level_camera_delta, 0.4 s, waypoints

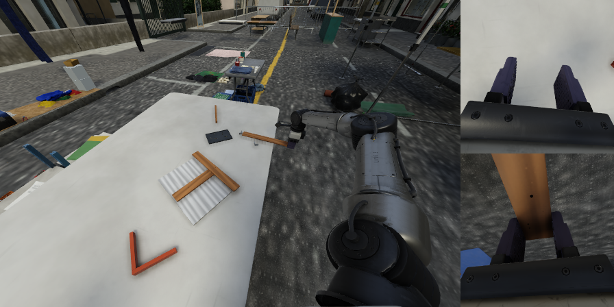R 349 580 661, 1 100 0, 39 0 92, 37. L -411 358 -207, -48 82 31, 54 0 84, 52. Base. Head -57 45. Camera 597, 0 71 71, 100 0 0

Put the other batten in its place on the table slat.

R514477492500500500491 L500501500 B500500500 E500500
